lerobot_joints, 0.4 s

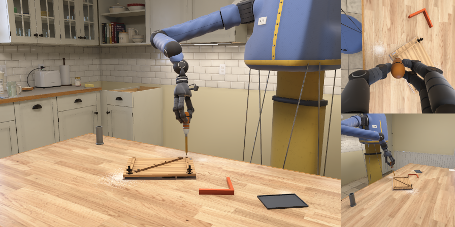R joints 69 41 -92 114 -61 -20 131, 655 -64 214, 11 31 -94, 91 36 23, 18, tips 0 -25 175, 15 18 176, -15 13 176. Torso joints 934. Base. Camera 1497 1141 523, -52 -83 -19, -85 53 0
{"j1.pos": 69.4, "j2.pos": 41.2, "j3.pos": -91.9, "j4.pos": 113.5, "j5.pos": -61.2, "j6.pos": -19.8, "j7.pos": 130.6, "grip.pos": 12, "thumb_x.pos": 0.0, "thumb_y.pos": -24.7, "thumb_z.pos": 174.9, "index_x.pos": 15.2, "index_y.pos": 18.4, "index_z.pos": 176.5, "middle_x.pos": -15.2, "middle_y.pos": 12.7, "middle_z.pos": 175.8, "t1.pos": 933.6, "forward.pos": 0.0, "left.pos": 0.0, "turn_left.pos": 0.0}

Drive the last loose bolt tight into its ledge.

{"j1.pos": 69.0, "j2.pos": 41.1, "j3.pos": -91.9, "j4.pos": 113.2, "j5.pos": -60.8, "j6.pos": -20.0, "j7.pos": 130.2, "grip.pos": 2, "thumb_x.pos": 0.0, "thumb_y.pos": -5.7, "thumb_z.pos": 167.9, "index_x.pos": 15.2, "index_y.pos": -6.5, "index_z.pos": 164.6, "middle_x.pos": -15.2, "middle_y.pos": 7.8, "middle_z.pos": 173.9, "t1.pos": 933.7, "forward.pos": 0.0, "left.pos": 0.0, "turn_left.pos": 0.0}
